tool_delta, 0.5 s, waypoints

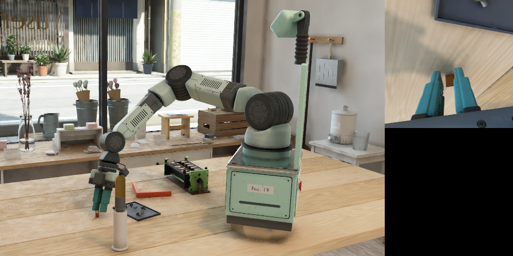R -290 595 1566, -14 94 -31, 91 -1 -42, 19. Camera 623, 1 20 98, 100 -3 0

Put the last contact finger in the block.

R504500510501500501500
